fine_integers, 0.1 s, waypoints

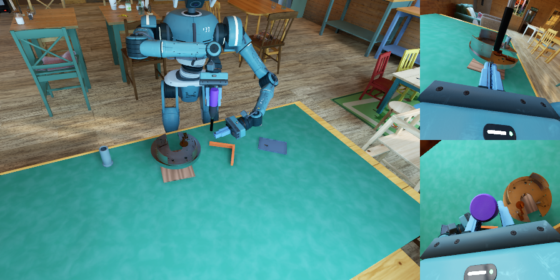R 530 30 320, 57 -5 -82, -10 -100 0, 35. L 523 59 143, 25 -95 -19, -96 -26 3, 3. Base. Camera 1368 -167 876, -73 17 -66, 18 98 6
53046,3010,31993,29677,-1426,9369,3460,52340,5908,14344,15645,-11695,12677,257,0,0,0

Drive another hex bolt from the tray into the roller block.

53021,3008,32081,29717,-1275,9382,66,52736,4004,14325,15390,-11823,12980,35,-17,-30,-3
